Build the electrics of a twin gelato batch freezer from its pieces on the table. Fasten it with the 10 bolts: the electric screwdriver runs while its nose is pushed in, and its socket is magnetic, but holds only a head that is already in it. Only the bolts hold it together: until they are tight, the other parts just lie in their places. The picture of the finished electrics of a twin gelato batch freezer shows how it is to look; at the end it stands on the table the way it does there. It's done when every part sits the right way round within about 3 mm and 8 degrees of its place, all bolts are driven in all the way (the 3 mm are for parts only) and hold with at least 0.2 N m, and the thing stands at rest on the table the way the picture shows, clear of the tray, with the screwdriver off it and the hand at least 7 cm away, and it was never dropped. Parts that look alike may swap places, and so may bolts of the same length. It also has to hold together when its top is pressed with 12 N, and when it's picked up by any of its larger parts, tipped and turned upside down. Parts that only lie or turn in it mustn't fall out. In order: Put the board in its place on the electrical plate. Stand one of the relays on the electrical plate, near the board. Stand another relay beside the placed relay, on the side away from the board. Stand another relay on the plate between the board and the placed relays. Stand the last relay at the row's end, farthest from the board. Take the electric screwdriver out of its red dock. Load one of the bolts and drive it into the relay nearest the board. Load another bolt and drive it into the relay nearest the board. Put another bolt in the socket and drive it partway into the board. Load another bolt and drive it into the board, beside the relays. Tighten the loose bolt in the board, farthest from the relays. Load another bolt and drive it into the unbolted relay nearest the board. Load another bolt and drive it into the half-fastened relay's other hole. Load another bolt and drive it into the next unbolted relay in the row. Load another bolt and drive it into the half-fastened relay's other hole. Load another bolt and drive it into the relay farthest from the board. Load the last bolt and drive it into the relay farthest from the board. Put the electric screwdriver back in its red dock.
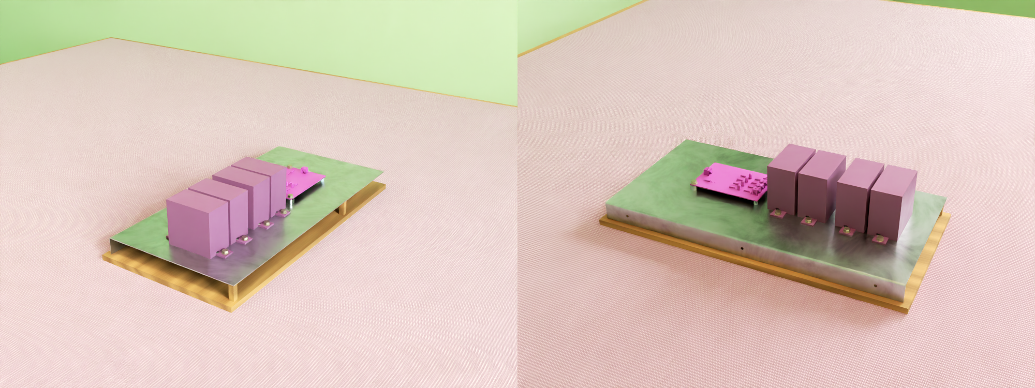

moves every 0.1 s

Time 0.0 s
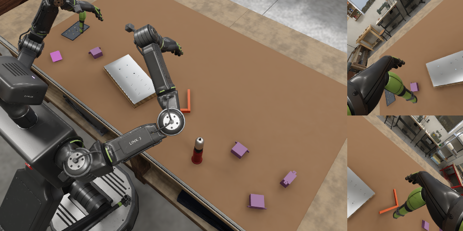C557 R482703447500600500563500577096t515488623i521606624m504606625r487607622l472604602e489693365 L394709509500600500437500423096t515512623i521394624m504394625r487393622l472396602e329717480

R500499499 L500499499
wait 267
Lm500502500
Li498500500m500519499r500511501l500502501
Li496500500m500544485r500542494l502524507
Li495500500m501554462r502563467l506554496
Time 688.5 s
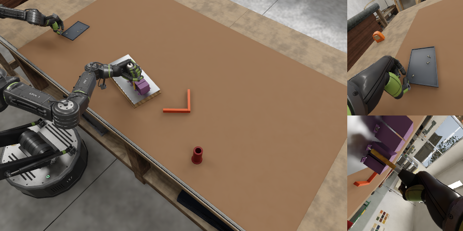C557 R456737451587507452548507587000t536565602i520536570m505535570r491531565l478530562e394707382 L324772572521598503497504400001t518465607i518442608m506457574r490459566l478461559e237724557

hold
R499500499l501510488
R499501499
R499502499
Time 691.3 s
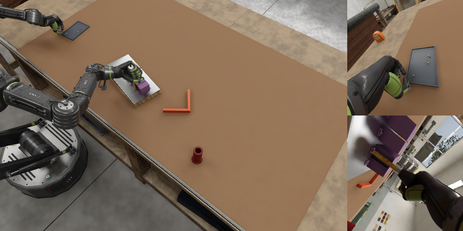C557 R456740451587508452548507588000t536565602i520536570m506535570r491531565l478530562e394707382 L324772572521598503497504400001t518465607i518442608m506457574r490459566l478461559e237724557

hold
R499503499
hold
R499503500
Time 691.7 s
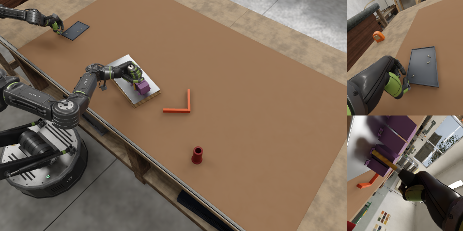C557 R456740450587508452548506588000t536565602i520536570m506535570r491531565l478530562e394707382 L324772572521598503497504400001t518465607i518442608m506457574r490459566l478461559e237724557

R500503500l500510489
hold
hold
R499503499
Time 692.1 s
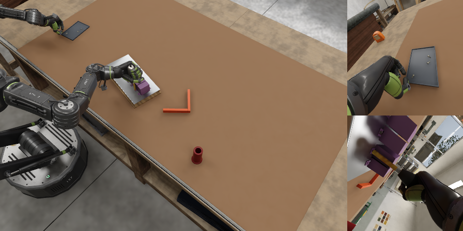C557 R456740451587508452548507588000t536565602i520536570m506535570r491531565l478531562e394707382 L324772572521598503497504400001t518465607i518442608m506457574r490459566l478461559e237724557

hold
hold
hold
hold
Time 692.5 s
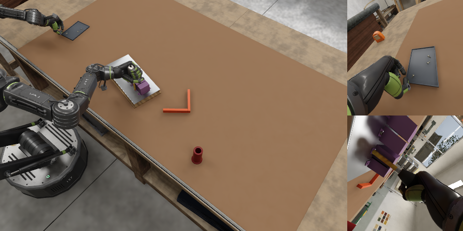C557 R456740451587508452548506588000t536565602i520536570m506535570r491531565l478531562e394707382 L324772572521598503497504400001t518465607i518442608m506457574r490459566l478461559e237724557

R499503500
Rl501510488
hold
hold
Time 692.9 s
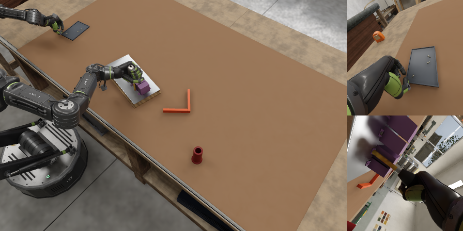C557 R456740451587508452548507588000t536565602i520536570m506535570r491531565l478530562e394708382 L324772572521598503497504400001t518465607i518442608m506457574r490459566l478461559e237724557

hold
Ri502507485r499511490
hold
hold
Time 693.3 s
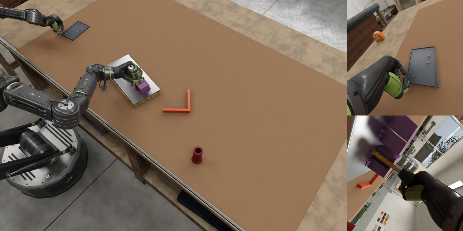C557 R456740451587508452547507588000t536565602i520536570m506535570r491531565l478530562e394707382 L324772572521598503497504400001t518465607i518442608m506457574r490459566l478461559e237724557

hold
hold
Rr500510488
hold
Rl501510488
Rr499510488
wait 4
Rr499510487
hold
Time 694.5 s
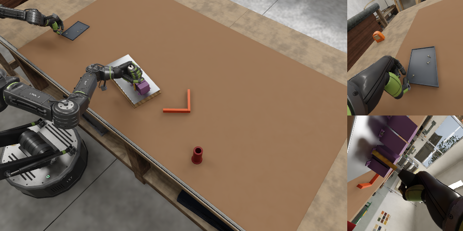C557 R456740451587508452548507588000t536565602i520536570m506535569r491531566l478530561e394708382 L324772572521598503497504400001t518465607i518442608m506457574r490459566l478461559e237724557

R499500500
R498498500l501510489
R497495501
R498488500t499505496
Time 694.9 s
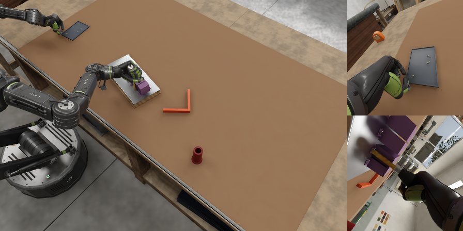C557 R456740451587508452548507588000t536565602i520536570m506535569r491530564l478530561e394707382 L324772572521598503497504400001t518465607i518442608m506457574r490459566l478461559e237724557

R498480499
R497472498i501507486
R496472497r498511489
R497476498t498504498l502511490
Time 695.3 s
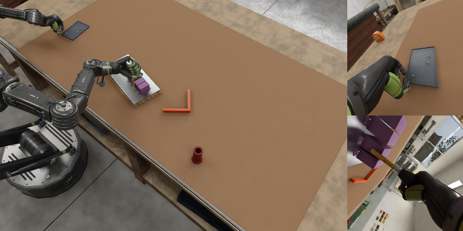C557 R455730450587507452548507587000t537566601i520536570m506535569r491530564l478530561e393705380 L324772572521598503497504400001t518465607i518442608m506457574r490459566l478461559e237724557

R499483498
R499489499
Rm499508489r499511489
hold
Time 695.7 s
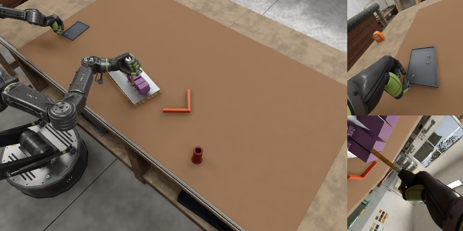C557 R455726450587507452548507587000t536566601i520536570m506535570r491531565l479530562e392704379 L324772572521598503497504400001t518465607i518442608m506457574r490459566l478461559e237724557

Rt498504498l501510489
hold
Rr498511490
hold
hold
hold
Rt498504498
hold
hold
Rr499510489l500510489
Rm500508488
Rt497504498
hold
hold
hold
hold
Rt498504498
Rr499511490
hold
hold
hold
Rl501510489
hold
hold
hold
hold
hold
Rm500508488
hold
Rt499504497
hold
hold
hold
Rt498504498
hold
hold
hold
hold
Ri502507485
hold
hold
hold
hold
hold
hold
hold
hold
hold
hold
Ri501507485
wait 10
Rt498505498
hold
hold
hold
Rr498510489l502510489
hold
hold
Rl501510489
hold
Rt498505496
Rr499511489
hold
hold
hold
hold
Rm499508488
L499499500500498500500
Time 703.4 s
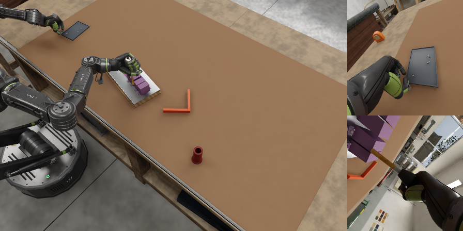C557 R455726449587506452548507587000t536566601i520536570m506535570r491531565l478530562e392704379 L324772572521598503497504400001t518465607i518442608m506457574r490459566l478461559e237724557

Rr499511490 L500500500500497500500
Rt498504498 L501501499500495500500
L502502499500493500500
Rm500508488 L503502499500492500500
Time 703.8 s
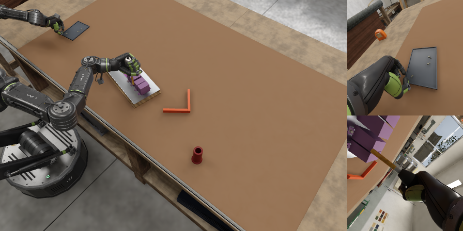C557 R455726449587506452548507587000t536566601i520536570m505535570r491531565l478530562e392704379 L325773572521598505505504400001t518465607i518442608m506457574r490459566l478461559e240725557

L503502500500491500500
L502502500500490500500
L502503500501490500500
L503503500501491500500
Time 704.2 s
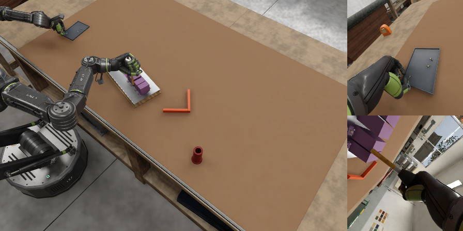C557 R455726449587507452548507587000t536565602i520536570m505535570r491531565l478530562e392704379 L326775572520598508519504402001t518465607i518442608m506457574r490459566l478461559e246728556

L503503500500492500500
Rl500510489 L502502499500495500500
L501502499500497500500
L499503500500498500500
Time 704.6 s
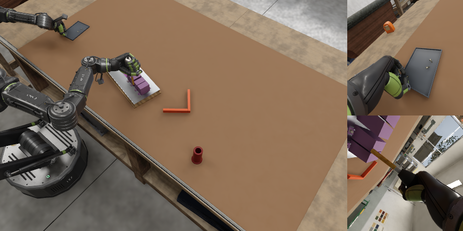C557 R455726449587507452548507587000t536565602i520536570m505535570r491531565l478530562e392704379 L328776572519598510527504404001t518465607i518442608m506457574r490459566l478461559e250729554

L499503500
L499502499
L499502499
L499503500
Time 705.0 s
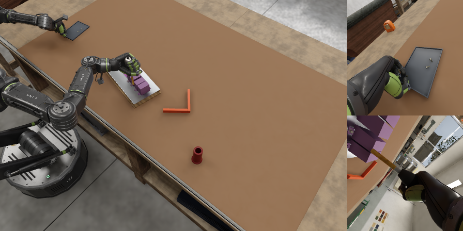C557 R455726449587506452548507587000t536565602i520536570m505535570r491531565l478530562e392704379 L328777572519598510528504404000t518464606i518442608m506457574r490459566l478461559e250730554

L499499500
hold
Lt499501501
hold
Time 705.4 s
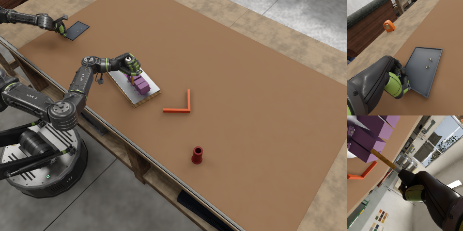C557 R455726450587506452548507587000t536565602i520536570m505535570r491531565l478530562e392704379 L328777572519598510528504404000t518464606i518442608m506457574r490459566l478461559e250730554

hold
Ri502507486
Rt497504498
Rl501510489
L499500499
Rt498504498 L500501498
hold
L499499498
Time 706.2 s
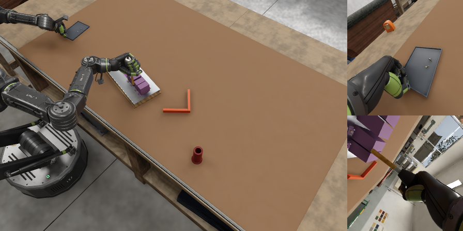C557 R455726449587506452548507587000t536565602i520536570m505535570r491531565l478530562e392704379 L328777571519598510528504404000t518463606i518442608m506457574r490459566l478461559e250730554

Rr498510489 L499497499i500501500
Lt500497500i501505500
Lt500496500
L499498500t500496500i500505500
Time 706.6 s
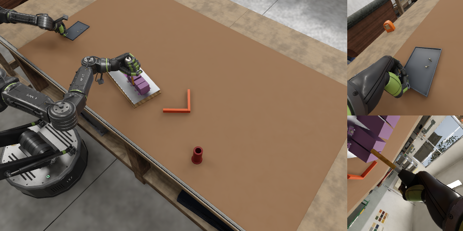C557 R455726449587506452548507587000t536565602i520536570m505535570r491531565l478530562e392704379 L328777571518598510528504404000t517461606i519446608m506457574r490459566l478461559e251730554

Lt500497500i500501500
Ri501507485 L500499500t500497500
L502499500t500500499i500502499
L504499501t501498498i501505498m500500498r500500498l501500499
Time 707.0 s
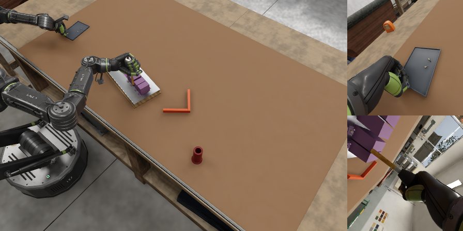C557 R455726449587506452548507587000t536565602i520536570m505535570r491531565l478530562e392704379 L329777571519598510528504404000t517460606i519447608m506457574r490459566l478461559e251730554

Rr499511490 L504499502t501497497i501506497m500500497r500500497l501500497
Rt498505497 L504500502m500500497r500500497
L504499501m500500497r500500497l501500497
Lm500500497r500500497l500500498
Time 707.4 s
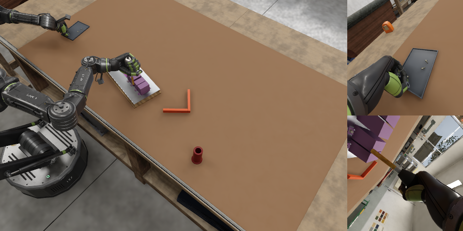C557 R455726449587506452548507587000t536565602i520536570m505535570r491531565l478530562e392704379 L332777572519598510528504404000t518460606i519449608m507457570r490459562l479461556e253730553

L500499500
Li500503498
Rm500508487 Lt500500499i500499499m500500502r500500502l500500502
Lt500504500i499494500m500500505r500500504
Lt500505501i499493501m500500505r500500504
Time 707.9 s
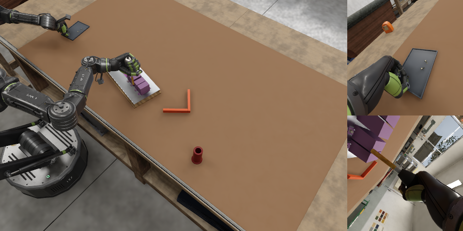C557 R455726449587506452548507587000t536565602i520536570m506535569r491531565l478530562e392704379 L332777572519598510528504404000t518461605i519446607m507457571r490460563l479461556e254730553

Lm500500502l500500502
Lm500500501r500500502
L499501500l500500502
Rt499505497m500508488 L499504501
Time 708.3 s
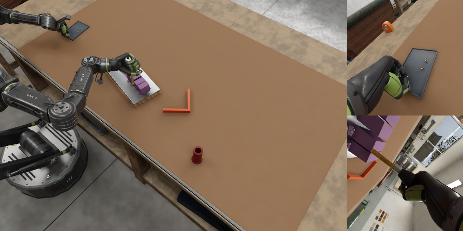C557 R455726449587506452548507587000t536565602i520536570m506535569r491531565l478530562e392704379 L332777572519598510528504404001t518465606i518441608m507457574r490460566l479461558e254730553

L500504500
hold
hold
Lt500500501i500502500
Lt500496501i501505500
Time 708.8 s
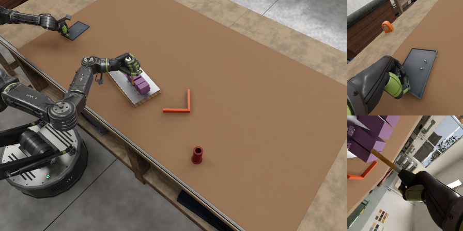C557 R455726449587506452548507587000t536565602i520536570m506535569r491531565l478530562e392704379 L332777572519598510528504404000t518464606i518442608m507457574r490460566l479461559e254730553

Li501505500
Rt498505497 Li501505499
Rl502510489 Lt499498500
Lt500501501i500501500
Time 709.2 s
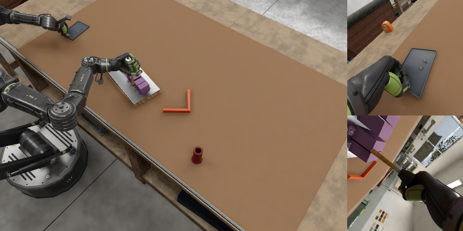C557 R455726449587506452548507587000t536565602i520536570m506535570r491531565l478530562e392704379 L332778572519598510528504404000t518460606i519447608m507457574r490460566l479461559e254730553

Lt500500499i500502499r500500499
Lt500498498i500504497m500500497r500500497l500500498
Ll501500497
Lt500497499i501504498m500500497r500500497
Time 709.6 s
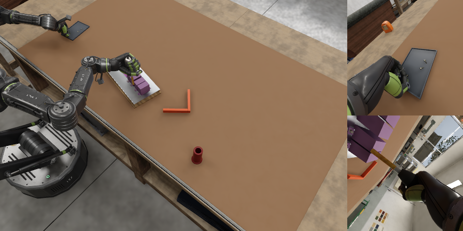C557 R455726450587506452548507587000t536565602i520536570m506535570r491531565l479530562e392704379 L332778572519598510528504404000t518461605i519448607m507457571r490460563l479461557e254730553

Lm500500497r500500497l501499498
Ri502507486l501510490 Lm500500497l500500498
Rm499508488 Lm500500497r500500497l500500498
Lm500500497l500500498
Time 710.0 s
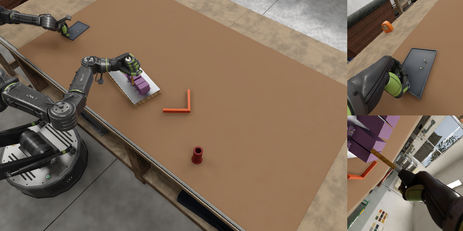C557 R455726449587506452548507587000t536565602i520536570m505535570r491531565l478531562e392704379 L332778572519598510528504404000t518461605i520448607m507457567r491460560l479460554e254730553

Rr499511489 Lm500500497r500500497l500499498
Lm500500497l500499498
R497497501501500501500 L498501500m500499498r499499498l500499498
R494497506502499502500t497505497 L498500500t500496499m500499498
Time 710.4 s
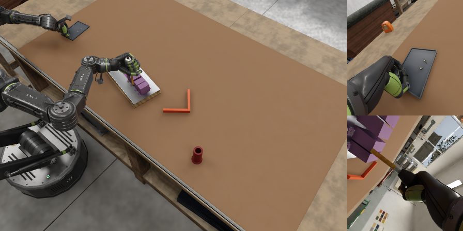C557 R455726450587507452548507588000t536565602i520536570m505535570r491531565l478531562e392704379 L332778572519598510528504404000t518461605i520448607m507456564r490459557l479459552e254730553

R491496513505499504500 L498496499l500499499
R485494522508498507500i501507486 L500490498499503500500m500499499r500499499
R480494529510497510500 L504484497497506500500
R476496534512497512500m500508488 L508479496496509499500i501505497r500498499
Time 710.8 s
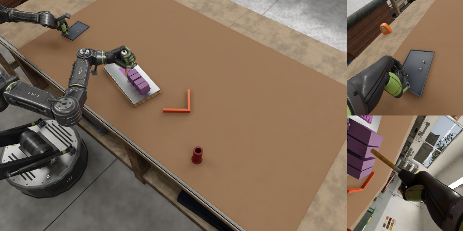C557 R448725460587523457544502590000t536565602i520536570m505535570r491531565l478531562e394705383 L333773571519598506522502403000t518460605i519448608m507455563r490458556l478458551e254729554

R474498537513497513500 L511477495495513499500
R473503538513497513500 L513480495493515499500
R474506538513496513500l500510489 L513483495493516499500e500487504
R474508539513496513500 L513485494493516499500
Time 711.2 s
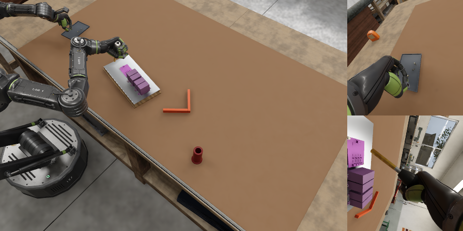C557 R437728477583546468540492591000t536565602i520536570m505535570r491531565l478530562e398706394 L339766568520598492500492400000t518460606i520448608m507455563r490457556l478458551e253724555

R473507540514497512500e505503528 L514486493493516498500
R472507540513497512500 L514487493493516497500
R473505540513496512500 L513485494493515496500
R473506539512496512500t498505498l501510489 L513484495493515495500
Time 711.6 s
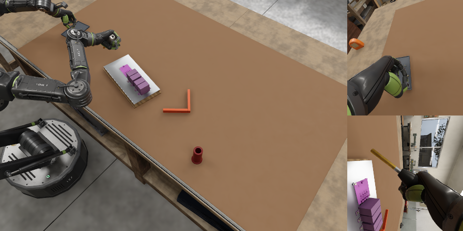C557 R426733495574565482538482591000t536565602i520536570m505535570r491531565l478530562e399708406 L346760565520595477476482404000t518460606i520448608m507455563r490457556l478458551e254721556

R472506539512497512500e501506528 L513482495493515495500t501496498
R472506539512497511500m500508489 L513482494493515495500
R472506539512497511500 L513483494494515494500
R472506540512496511500t498505496 L514483494494515493500
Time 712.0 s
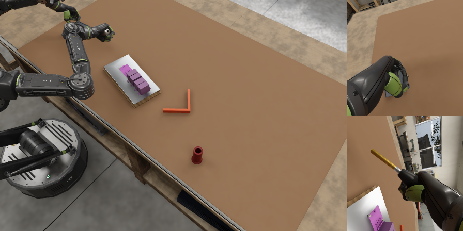C557 R413737513562578497538473589000t536565603i520536570m506535570r491531565l478530562e399712419 L352753562521591464454477414000t518460606i520448608m507455563r490457556l478458551e255719556

R472507540511496510500 L513484493493515493500
R472508538511497510500e494510529 L512485493493513494500
R472508536510497509500 L510487494495511494500e507497499
R474508531508498507500 L507490496497508495500
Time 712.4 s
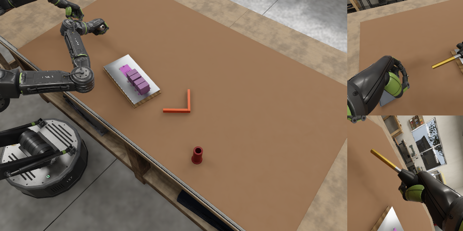C557 R401742530551585512538465586000t536566601i520536570m506535570r491531565l478530562e396716431 L358747560521585452437475427000t518460606i520448608m507455563r490457556l478458551e257719556

R477507526506498506500 L504493497498505497500
R481509519504498504500i502507485r499511490 L501498498
R485506514503499502500
R489504509502500502500
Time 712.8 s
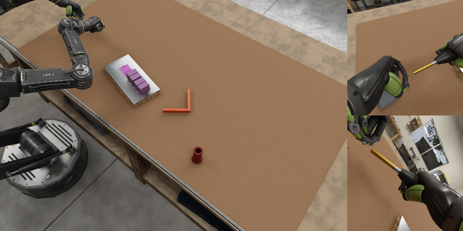C557 R394746539546587517539463584000t536565601i520536570m506535570r491531565l478530562e393720438 L359746559521584450434474429000t518460606i520448608m507455563r490457556l478458551e258718556

R492501505t498502500
R496499501t499500500
Rm500508488
hold
hold
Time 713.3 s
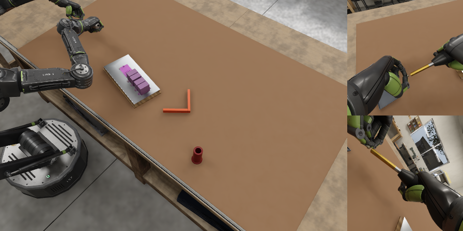C557 R392746539546587517539463584000t536564602i520536570m506535570r491531565l478530562e392721440 L359746559521584450434474429000t518460606i520448608m507455563r490457556l478458551e258718556

Rr498511490 Lt501495497i500505497
Ri501507485 Lt502490494i501509494m500501501r500500501l500500501
Lt502486492i502513491
Li503513491
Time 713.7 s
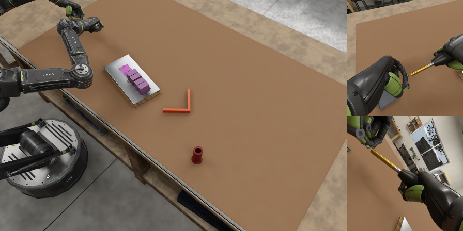C557 R392746539546587518539463584000t536564602i520536570m506535570r491531565l478530562e392721440 L359746559521584450434474429000t518460606i520448608m507456563r490457557l478458552e258718556

Li503514490m500499500r500500499l500500499
Rt498502499 Lt503486491
Lt503486491
Rt497503499 Lm500500499
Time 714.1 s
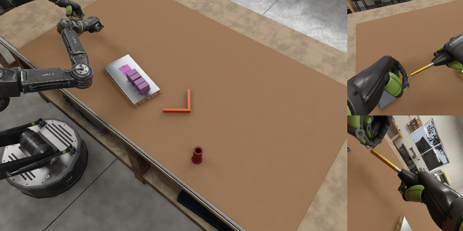C557 R392746539546587518539463584000t536564602i520536570m506535570r491531565l478530562e392721440 L359746559521584450434474429000t518460606i519448608m507455563r490457556l478458551e258718556

Ri501507486m499508488
Rt498502499
Rt499502499
hold
Rm500508488r499511490
hold
hold
Rt498503499
Rt498503498
Rt498504498
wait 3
Rt497504498
Rm500508488
Rt498504498
R499498500t499502499
hold
R498499501t499501499
R498500502t499502499
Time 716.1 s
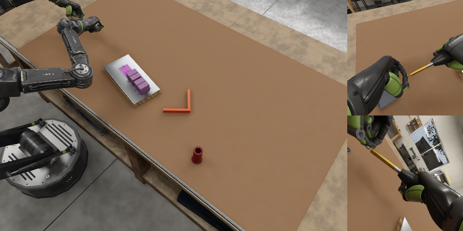C557 R392746540546587518539463584000t535564603i520536570m505535570r491531565l478530562e392721440 L359746559521584450434474429000t518460606i519448608m507455562r490457556l478458551e258718556

R497500502
R497499501r499511490
R497499501t498503498 L499498499
R497499501t498504498
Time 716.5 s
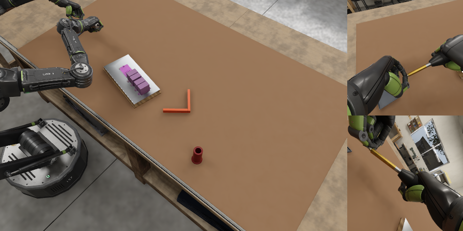C557 R392747541546587517539463584000t535564603i520536570m505535570r491531565l478530562e391722441 L359746559521584450434474429000t518460606i519448608m507455562r490457556l478458551e258718556

R496500501l502510488
R496500501t498503498
R496500502t499502499
R495500502 L501498498
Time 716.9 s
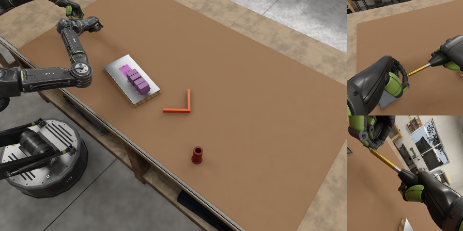C557 R391748542545587518539463584000t535564602i520536570m505535570r491531565l479530561e391722442 L358746560521584451435474429000t518460606i519448608m507455562r490457556l478458551e258718556

R494501502l501510489
R494501502
R494501503
R494500503
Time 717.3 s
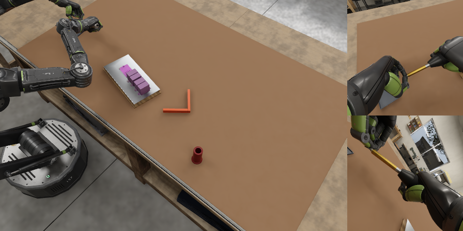C557 R390748543545588518539463584000t535564603i520536570m505535570r491531565l478530561e391723443 L358746560521584451435474429000t517460606i519448608m507455562r490457556l478458551e258718556

R494500502 Lt503486491
hold
Rt498503498
hold
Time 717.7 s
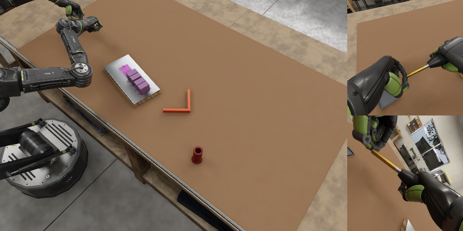C557 R390748543545588519539462584000t535564603i520536570m505535570r491531565l478530561e390723443 L358746560521584450435474429000t517460606i519448608m507455562r490457556l478458551e258718556

R496500501t498504498i502507486 L502497496
hold
hold
Rt499502499
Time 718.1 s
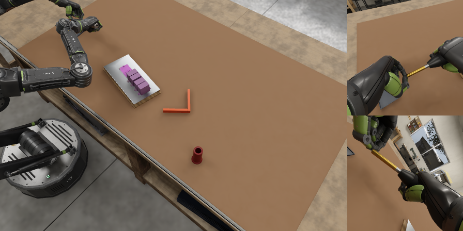C557 R390748543544588519539462584000t535564603i520536570m505535570r491531565l478530561e390723443 L358746560521584450435474429000t517460606i519448607m507455562r490457556l478458551e258718556

Li503513491
Li503512492
R497499500t499502499 Lt502490494i502509495
R497498500 Lt501493496i501507496
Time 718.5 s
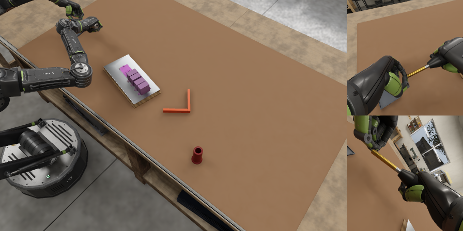C557 R390749543545588518539463584000t536563603i520536570m505535570r491531565l478530561e390723443 L358746560521584451435474429000t518459606i519450607m507455562r490457556l478458551e258718556

R498498499 Lt501495497i501506497
R499497499 Lt500496498i500505498
R499497498i501507486 Li499503498
R500497498 Li501503499m500500501
